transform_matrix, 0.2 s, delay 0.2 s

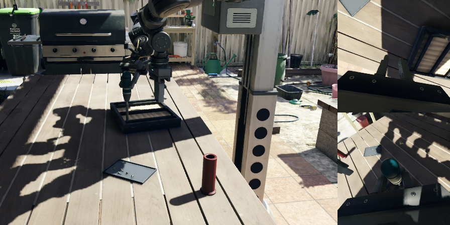R 490 154 197, 35 70 -63, 90 -44 1, 36. L 368 281 181, 0 0 -100, 25 -97 0, 28. Base. Camera 453 1439 543, -10 -93 -34, -99 10 2
right matrix: 0.265 0.899 0.348 0.490 0.568 -0.437 0.697 0.154 0.779 0.013 -0.627 0.197; gripper: 0.036
left matrix: 0.968 0.251 -0.004 0.368 0.251 -0.968 -0.001 0.281 -0.004 0.000 -1.000 0.181; gripper: 0.028
base: 0.000 0.000 0.000

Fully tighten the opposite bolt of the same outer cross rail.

right matrix: 0.259 0.903 0.342 0.491 0.572 -0.429 0.700 0.155 0.779 0.014 -0.627 0.194; gripper: 0.000
left matrix: 0.968 0.250 -0.004 0.368 0.250 -0.968 0.000 0.281 -0.004 -0.001 -1.000 0.181
